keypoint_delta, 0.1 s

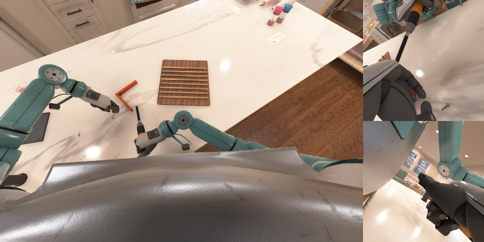R -162 493 62, -48 80 -37, -80 -57 -20, 0, tips 65 95 79, 22 38 60, 5 36 57. L -327 514 256, 1 100 0, -99 1 15, 2, tips 18 -35 106, 18 -59 108, 6 -44 74. Base. Head -4 68. Camera 549, 0 93 38, 100 0 0

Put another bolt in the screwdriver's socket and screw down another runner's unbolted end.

R500499500500501501500501500t499501500i500502499m500503498 L490515494513500498503498497t500499500i500501500m500500500 B500500500
